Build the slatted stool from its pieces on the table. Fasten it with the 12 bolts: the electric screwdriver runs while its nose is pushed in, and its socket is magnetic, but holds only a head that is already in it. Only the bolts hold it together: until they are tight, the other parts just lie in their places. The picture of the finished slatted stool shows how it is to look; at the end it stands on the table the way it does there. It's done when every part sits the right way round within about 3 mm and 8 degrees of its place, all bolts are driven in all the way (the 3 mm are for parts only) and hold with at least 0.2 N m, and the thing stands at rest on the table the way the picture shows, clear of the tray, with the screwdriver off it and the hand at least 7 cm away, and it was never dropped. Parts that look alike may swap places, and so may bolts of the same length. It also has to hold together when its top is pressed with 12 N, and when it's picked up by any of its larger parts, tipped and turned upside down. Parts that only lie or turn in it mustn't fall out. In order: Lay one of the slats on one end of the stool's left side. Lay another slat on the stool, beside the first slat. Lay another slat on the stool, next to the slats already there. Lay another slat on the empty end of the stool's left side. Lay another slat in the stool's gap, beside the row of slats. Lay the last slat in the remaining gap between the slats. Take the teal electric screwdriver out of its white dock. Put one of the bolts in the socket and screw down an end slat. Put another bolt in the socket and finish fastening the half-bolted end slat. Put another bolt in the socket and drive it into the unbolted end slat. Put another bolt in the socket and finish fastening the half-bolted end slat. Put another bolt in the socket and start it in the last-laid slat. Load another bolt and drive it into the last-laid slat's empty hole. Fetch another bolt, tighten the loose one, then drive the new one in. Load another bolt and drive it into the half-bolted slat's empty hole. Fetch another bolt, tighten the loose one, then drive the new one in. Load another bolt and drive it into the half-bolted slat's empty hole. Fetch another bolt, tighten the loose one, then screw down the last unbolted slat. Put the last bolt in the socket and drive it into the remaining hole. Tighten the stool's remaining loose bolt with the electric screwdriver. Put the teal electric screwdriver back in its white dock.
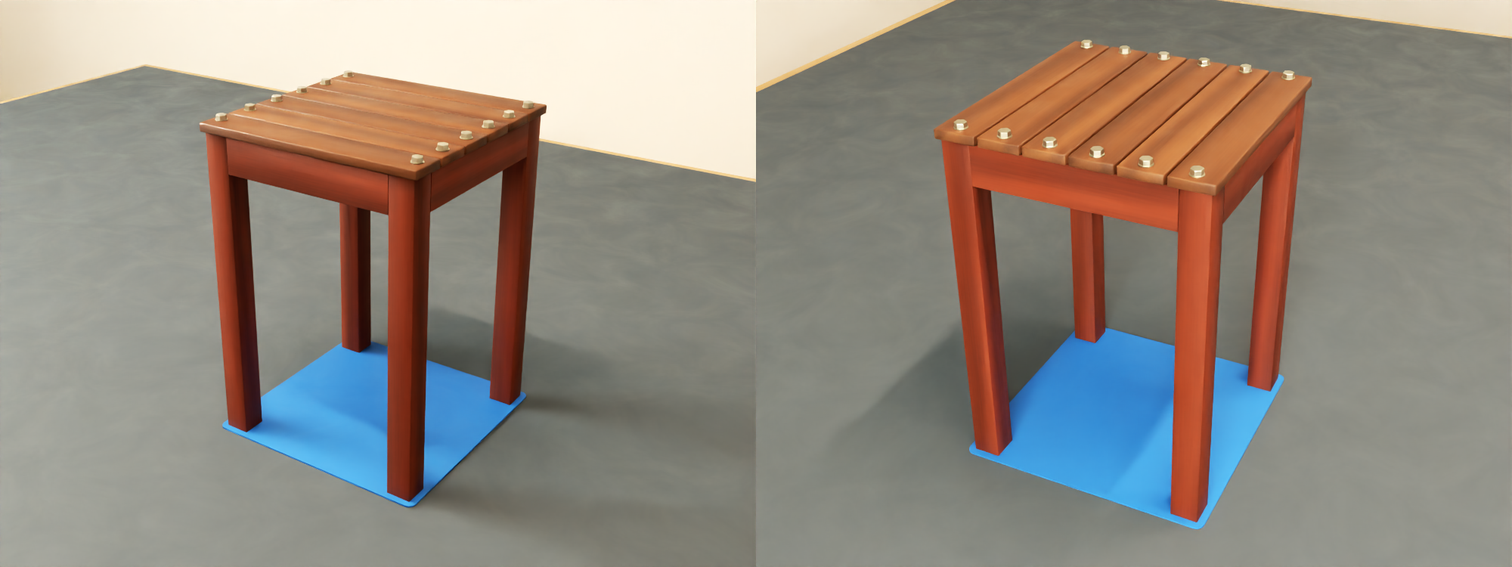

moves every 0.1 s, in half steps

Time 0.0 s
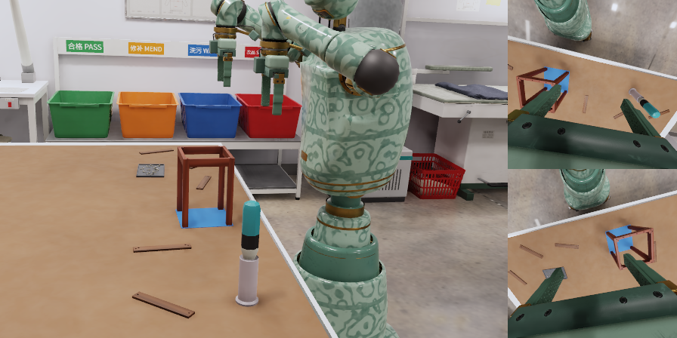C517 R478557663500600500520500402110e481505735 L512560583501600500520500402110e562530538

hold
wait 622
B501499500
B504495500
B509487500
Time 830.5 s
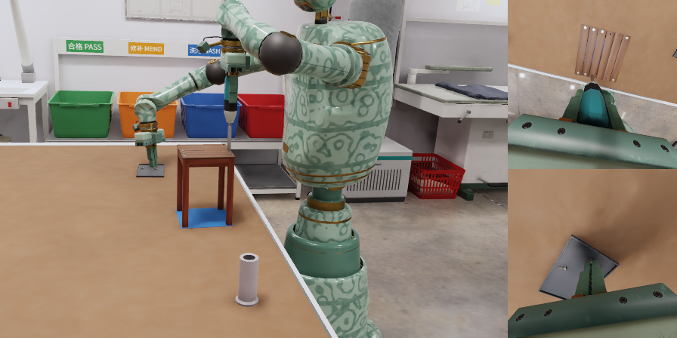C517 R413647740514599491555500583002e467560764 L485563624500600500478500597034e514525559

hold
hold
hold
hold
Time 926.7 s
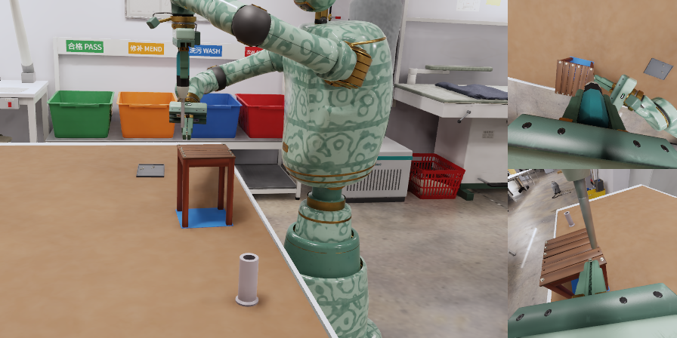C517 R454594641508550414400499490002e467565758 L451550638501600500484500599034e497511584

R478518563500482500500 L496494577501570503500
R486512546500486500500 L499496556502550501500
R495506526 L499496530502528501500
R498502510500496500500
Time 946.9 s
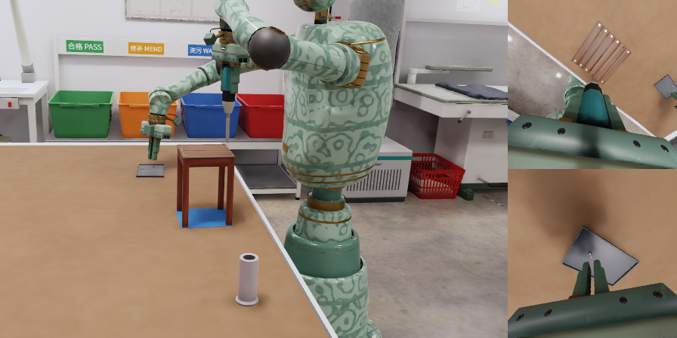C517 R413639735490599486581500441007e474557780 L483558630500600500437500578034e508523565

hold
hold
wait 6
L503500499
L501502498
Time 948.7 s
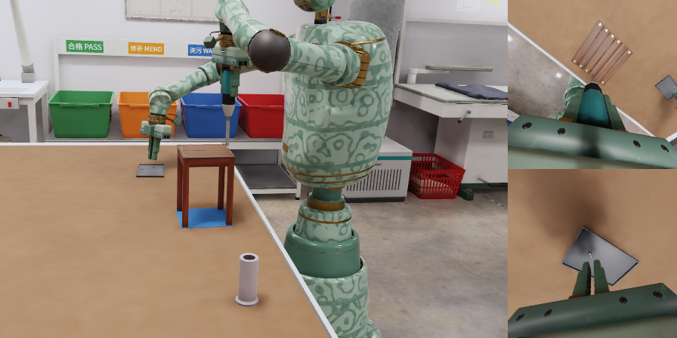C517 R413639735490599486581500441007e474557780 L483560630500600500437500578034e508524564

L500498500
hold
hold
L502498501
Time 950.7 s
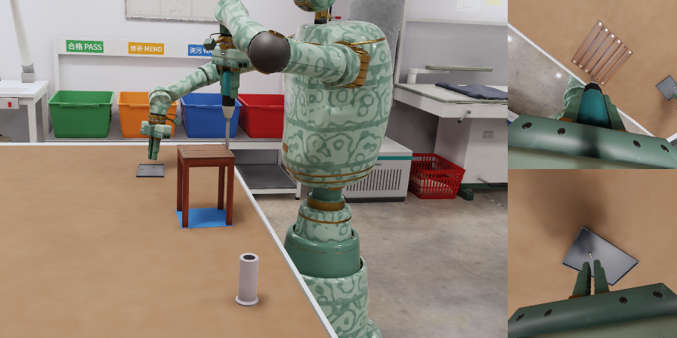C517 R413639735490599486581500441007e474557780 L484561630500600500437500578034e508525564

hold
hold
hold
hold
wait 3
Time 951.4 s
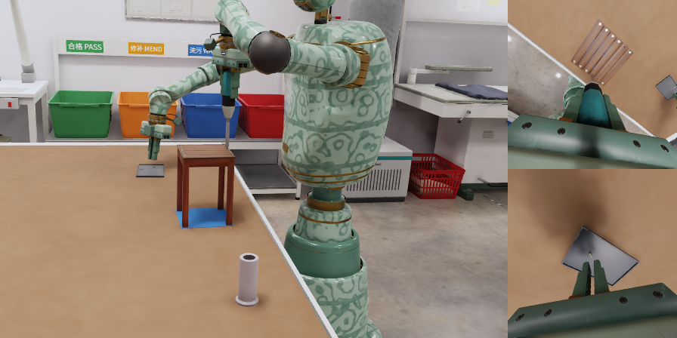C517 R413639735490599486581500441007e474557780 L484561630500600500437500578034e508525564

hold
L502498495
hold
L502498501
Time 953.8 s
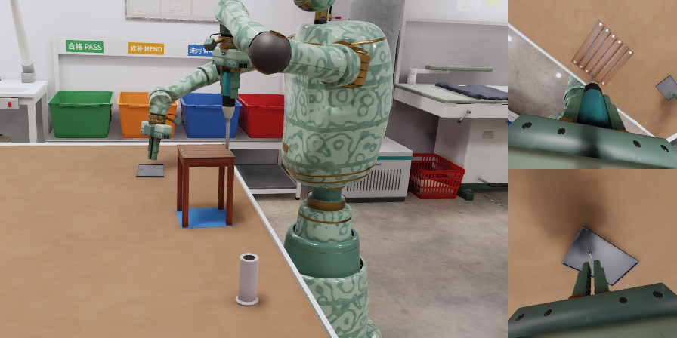C517 R413639735490599486581500441007e474557780 L484561629500600500437500578034e508525564

hold
hold
hold
hold
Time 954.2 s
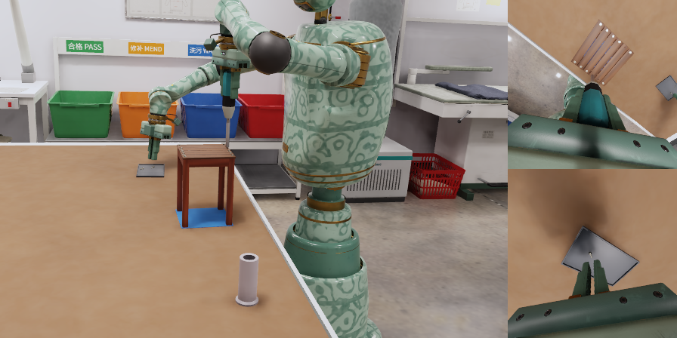C517 R413639735490599486581500441007e474557780 L484561629500600500437500578034e508525564

hold
hold
R502500501 L503500499
R502502501500498500500 L503502499
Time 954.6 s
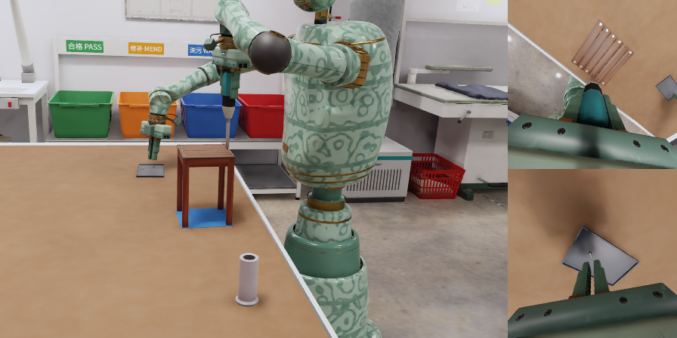C517 R413639735490599486581500441007e474557780 L484561629500600500437500578034e508525564

R500504500 L501506498
R499506497500496500500 L500510500
R499508497500496500500
R498510499500496500500 L502506501
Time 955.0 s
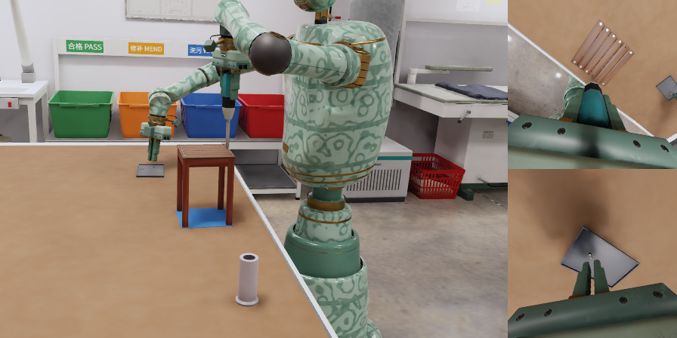C517 R413641735490599486582500443007e474558779 L484562629500600500437500578034e508526563

R497510501500494500500
R498508499500494500500
R501508498500496500500
R501508498500496500500
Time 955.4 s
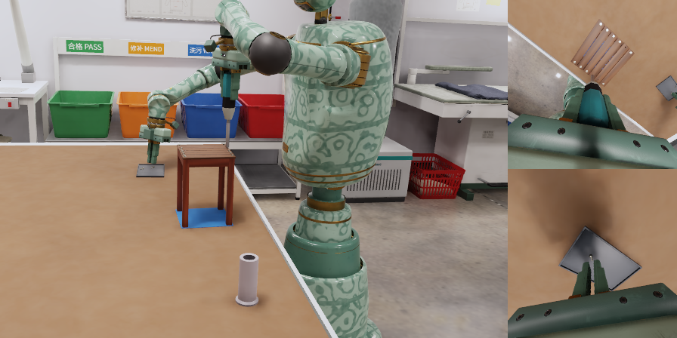C517 R412643735491599485584500446007e473559778 L484562629500600500437500578034e508526564

R501510498500496500500 L503506499
R501510498500496500500
R499510497500496500500 L501506498
R498510499
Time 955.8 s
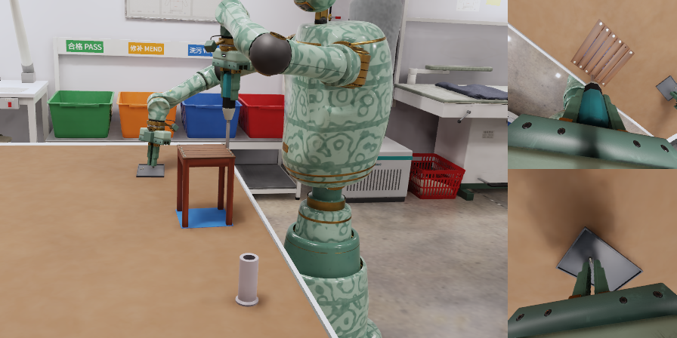C517 R412645735492599485586500449007e473560776 L484562629500600500437500578034e509526563

R498510499
R498508499
R501506498 L502506501
R501504498 L500506500
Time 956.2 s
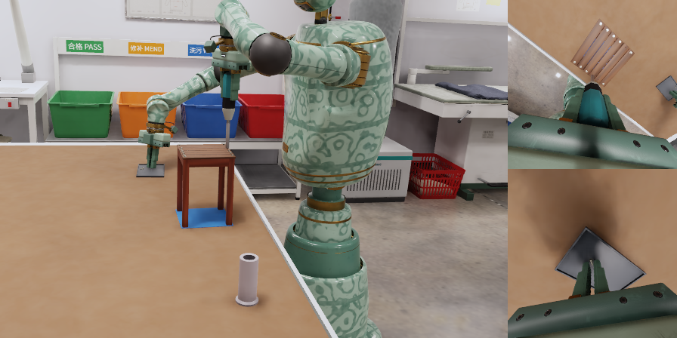C517 R412647735492599485586500449007e473561775 L484562629500600500437500578034e508526563

Le497512501
R500502500
hold
hold
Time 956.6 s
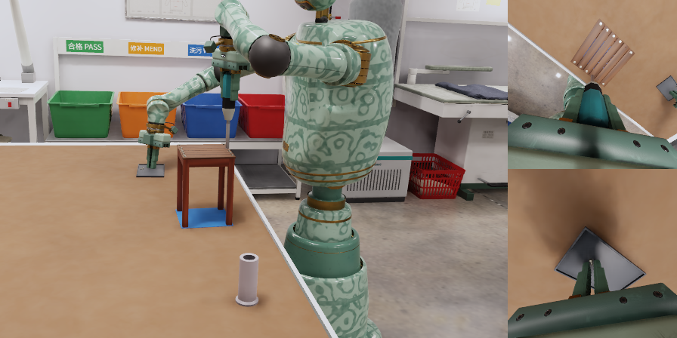C517 R412647734492599485586500449007e473561775 L484563629500600500437500578034e508527564

hold
R500502500500500500493
hold
hold
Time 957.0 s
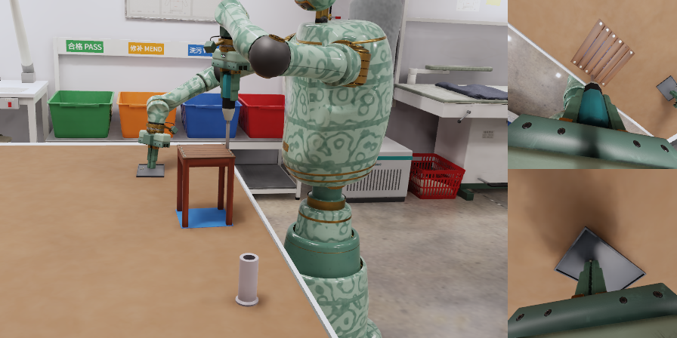C517 R412647734492599485586500449002e473561775 L484563629500600500437500578034e508527564

hold
L501506498
hold
hold
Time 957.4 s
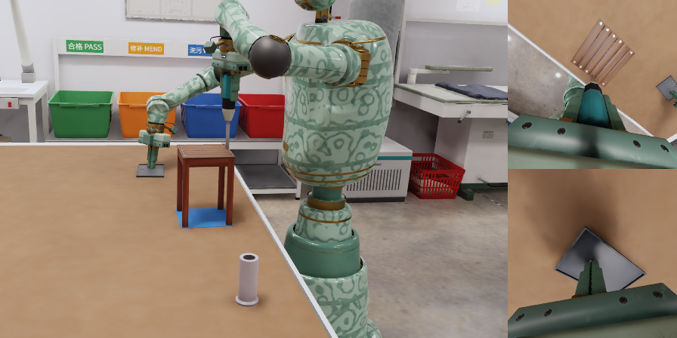C517 R412647734492599485586500449002e473561775 L484563629500600500437500578034e508528563

L502504501
L502506501
L500506500
hold
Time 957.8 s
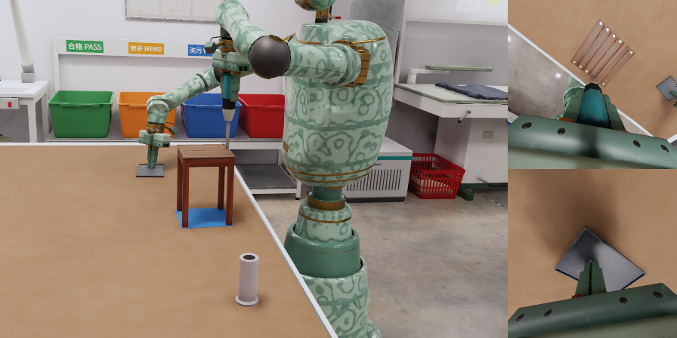C517 R412647734492599485586500449002e473561775 L484563629500600500437500578034e508528564

hold
hold
hold
hold
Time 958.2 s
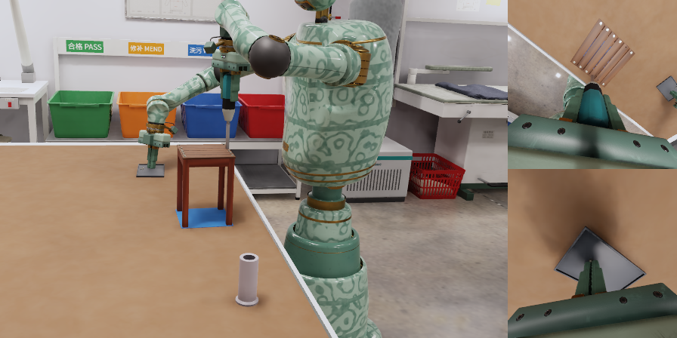C517 R412647734492599485586500449002e473561775 L484563629500600500437500578034e508528564

hold
hold
hold
hold
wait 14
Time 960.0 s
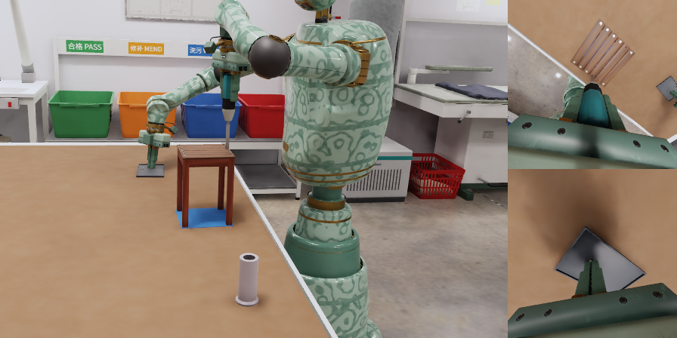C517 R412647734492599485586500449002e473561775 L484563629500600500437500578034e508528564

hold
hold
hold
hold
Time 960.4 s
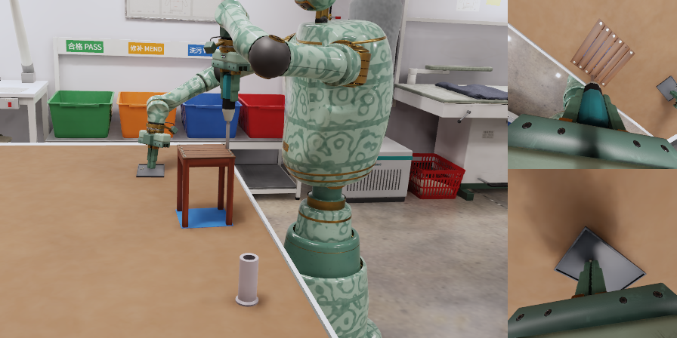C517 R412647734492599485586500449002e473561775 L484563629500600500437500578034e508528564

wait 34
R502502501
hold
hold
hold
hold
hold
hold
R502500501
R502492501
R502478501 L500502500
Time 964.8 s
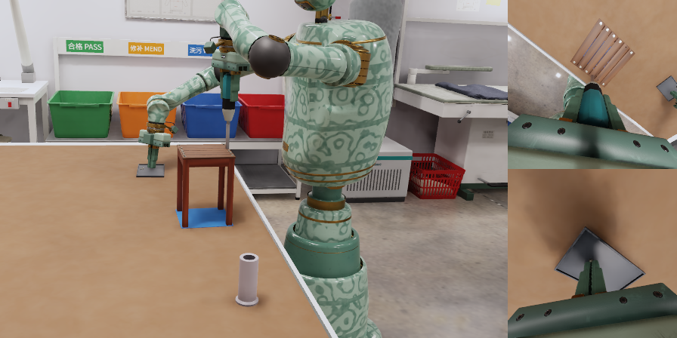C517 R412646735491599485586500449002e473561775 L484563629500600500437500578034e508528564

R503456499499496502500
R509440491498486504500 L501502498
R515432472495468506500
R523434449492446512500
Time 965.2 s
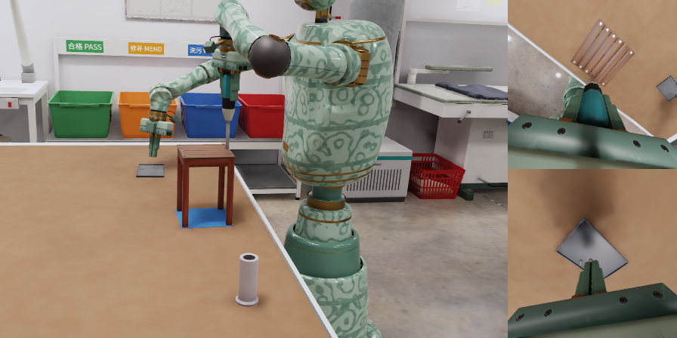C517 R414634731490598481593503464002e474555780 L484563629500600500437500578034e508527564

R530442428488424517500
R537448413486410522500
R538448405484406526500
R539446404485406528500
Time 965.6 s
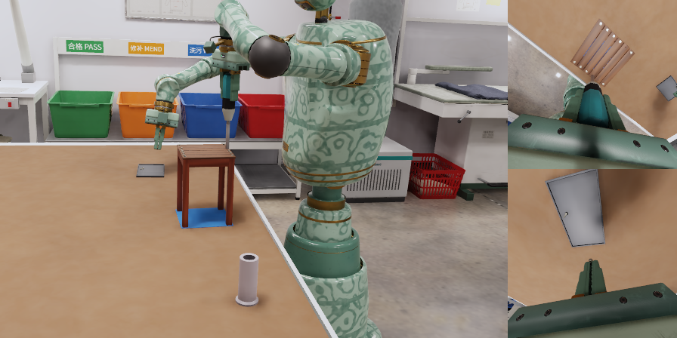C517 R422623713491594466595519526002e475552782 L484563629500600500437500578034e508527564

R539444404484408535500
R541446404483408538500
R540448406481410542500e488490488
R540448406482412545500
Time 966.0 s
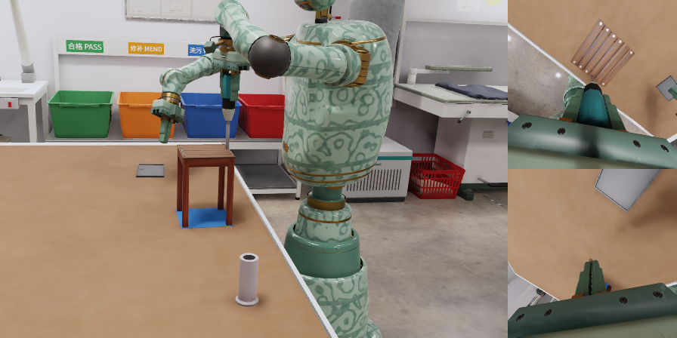C517 R430612693493586450551546572002e473550780 L484563629500600500437500578034e508527564

R539448408482414549500
R539446408481416553500
R538448410481420557500 L502502501
R538448412479422561500
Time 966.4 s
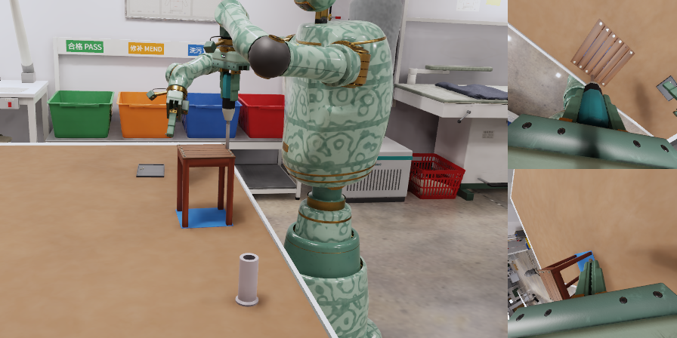C517 R438601674495577436482562576002e470549776 L484563629500600500437500578034e508527564

R538448412478424563500
R541452409478426564500
R542462407479430567500
R543476405477436571500
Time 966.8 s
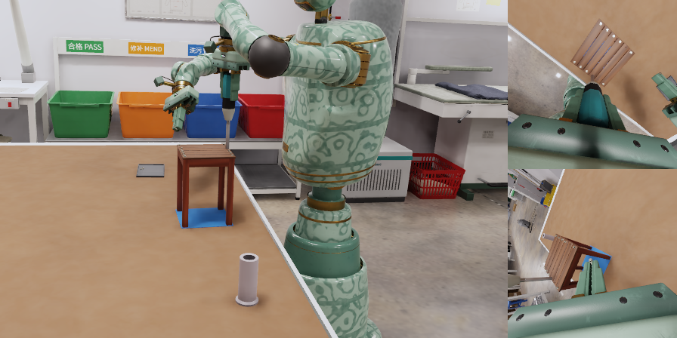C517 R446592654499564423422547541002e466551768 L484563629500600500437500578034e508527564

R545490404475440574500e484518447
R546502409476444573500
R536512424482454560500
R527520444486468542500
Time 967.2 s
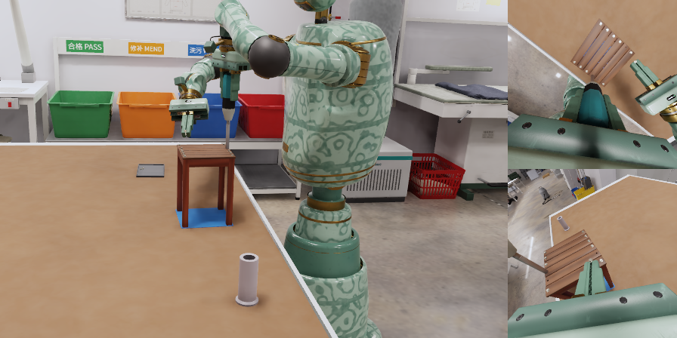C517 R454593637502552415400507502002e463555756 L484563629500600500437500578034e508527564

R515526467491482525500
R507526485
R502518496
R503510499500500500500
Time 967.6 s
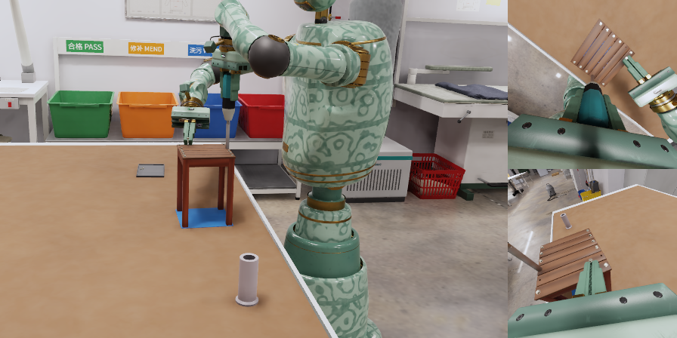C517 R456596633503549413400500497002e463558752 L484563629500600500437500578034e508527564

hold
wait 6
L501502498
L501498498
L500490500
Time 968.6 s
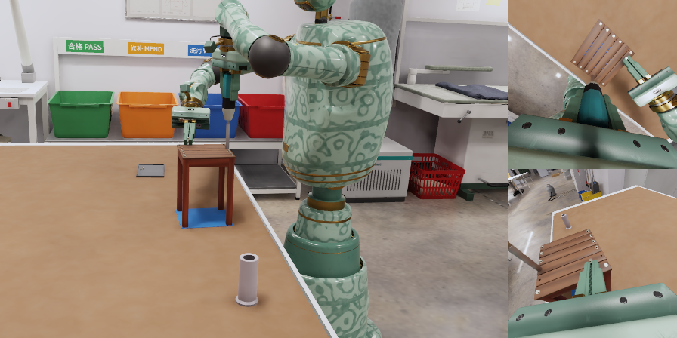C517 R456596633503549413400499497002e464559752 L484562629500600500437500578034e508527564

L498480499
L493468497
L479466493
L460472491
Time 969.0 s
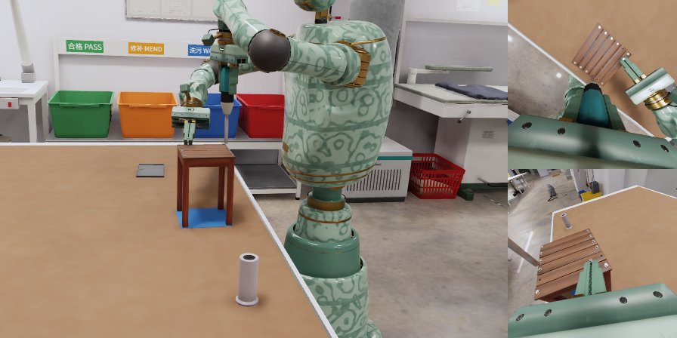C517 R456596633503549413400499497002e464559752 L482558629500600500437501578034e508524564

L440482486
L429490483
L423490481
L423490481
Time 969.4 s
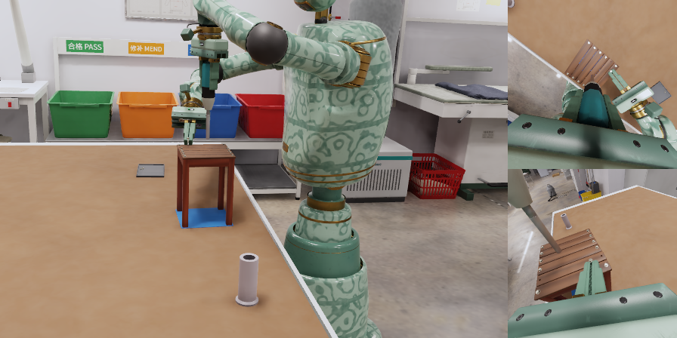C517 R456596633503549413400499497002e464559752 L468555625501600500437501578034e506520567

L425490482
L435492484
L452494489
L470494493
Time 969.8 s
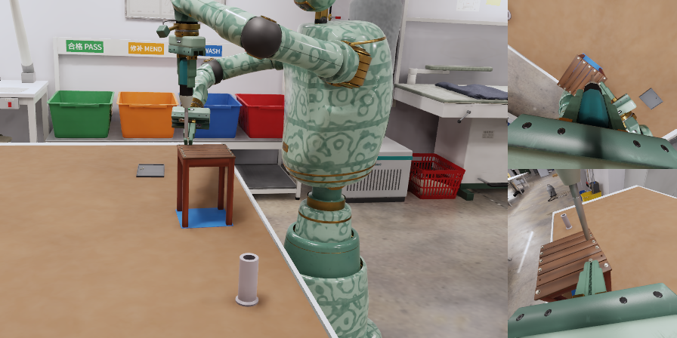C517 R456596633503549413400499496002e464559752 L454554622501600500437501578034e503517572

hold
hold
hold
hold
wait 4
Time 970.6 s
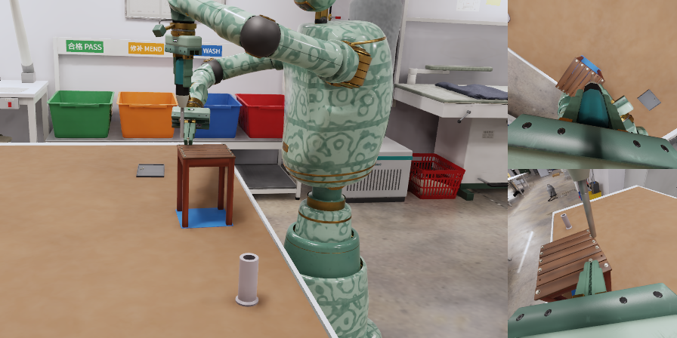C517 R456596633503549413400499496002e464559752 L453554622500600500437500578034e503517572

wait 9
L500504500
L501518498
L501528498
L501530498
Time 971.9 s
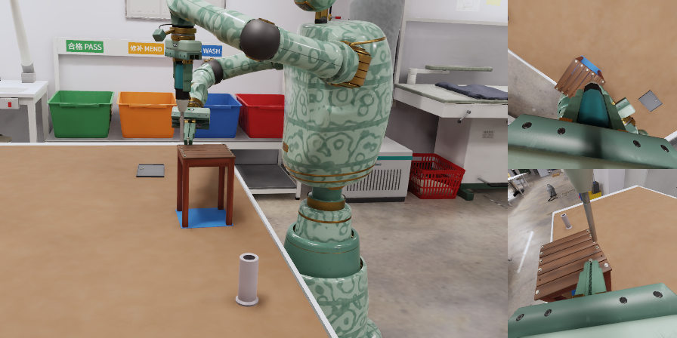C517 R456596633503549413400499496002e464559752 L453558621500600499437500578034e502519571

L500522500
L500508500
hold
hold
hold
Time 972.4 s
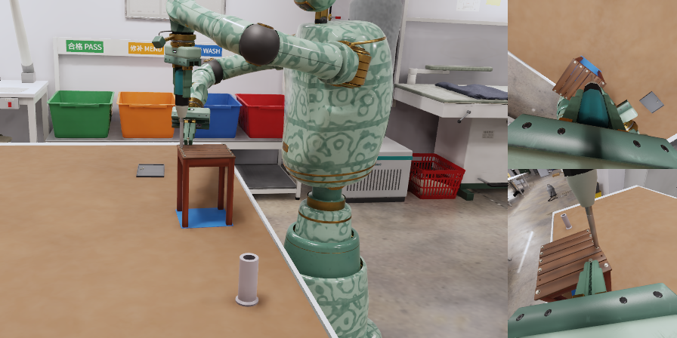C517 R456596633503549413400499496002e464559752 L452561621500600500437500578034e502521571

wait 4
L502500501
hold
L502502501
L503502499
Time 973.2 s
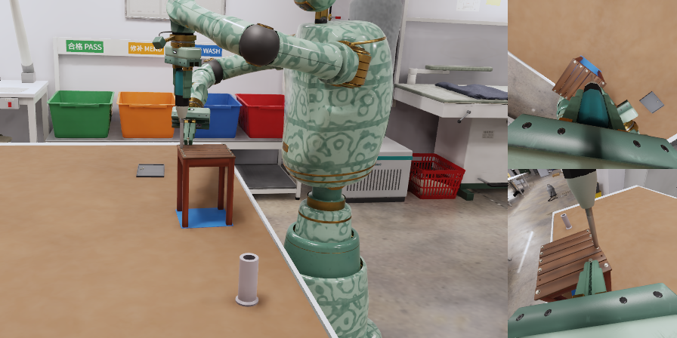C517 R456596633503549413400499496002e464559752 L452561622500600499437500578034e502522571

L501504498
L500506500
L500508500
L500508500
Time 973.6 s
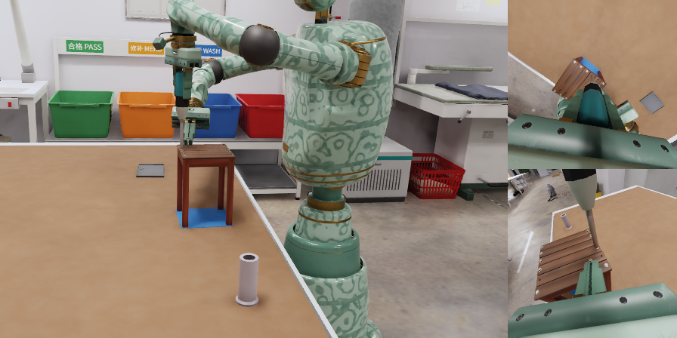C517 R456596633503549413400499497002e464559752 L453562621500600499437501578034e502522571

hold
hold
hold
L503502499
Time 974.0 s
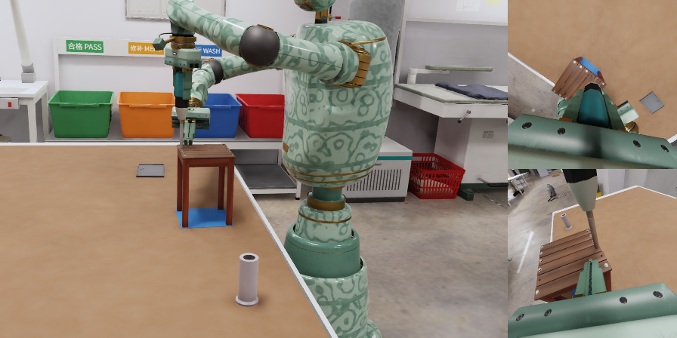C517 R456596633503549413400499497002e464559752 L452562622500600500437500578034e502522571

hold
L502504501
L500502500
L500498500
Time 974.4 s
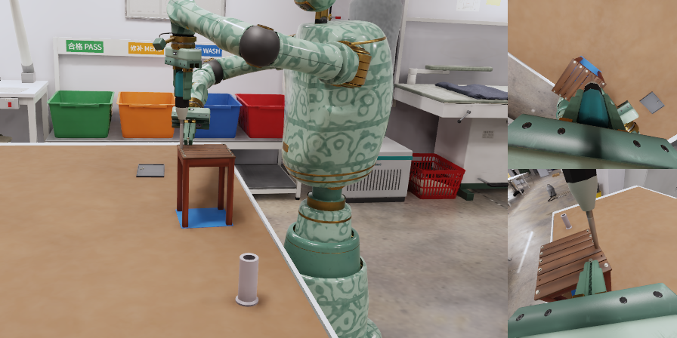C517 R456596633503549413400499497002e464559752 L452562622500600499437500578034e502522571

L500496500
hold
hold
hold
